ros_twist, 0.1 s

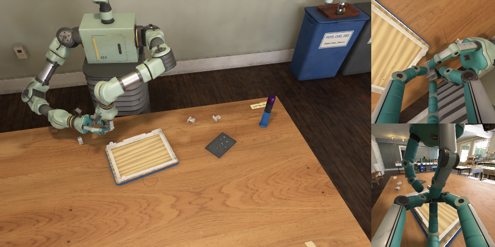R 505 -10 154, 30 95 0, 82 -26 -50, 8, tips 0 -13 145, 10 6 144, -9 6 145. L 504 1 180, -16 -19 -97, 4 -98 19, 29, tips 0 23 147, 20 -11 147, -19 -11 147. Base. Camera 1437 295 1165, -68 6 -73, 7 100 2

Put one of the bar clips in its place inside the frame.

right_twist: {linear: {x: 0.000, y: 0.000, z: 0.000}, angular: {x: 0.00, y: 0.00, z: 0.00}}
right_gripper: {position: 0.000}
right_thumb: {thumb_x: 0.000, thumb_y: 0.000, thumb_z: 0.000}
right_index: {index_x: 0.000, index_y: 0.000, index_z: 0.000}
right_middle: {middle_x: 0.000, middle_y: 0.000, middle_z: 0.000}
left_twist: {linear: {x: -0.004, y: 0.003, z: 0.002}, angular: {x: 0.00, y: 0.00, z: 0.00}}
left_gripper: {position: 0.025}
left_thumb: {thumb_x: 0.000, thumb_y: -0.038, thumb_z: -0.002}
left_index: {index_x: -0.031, index_y: 0.020, index_z: -0.001}
left_middle: {middle_x: 0.032, middle_y: 0.022, middle_z: -0.001}
cmd_vel: {linear: {x: 0.000, y: 0.000}, angular: {z: 0.00}}
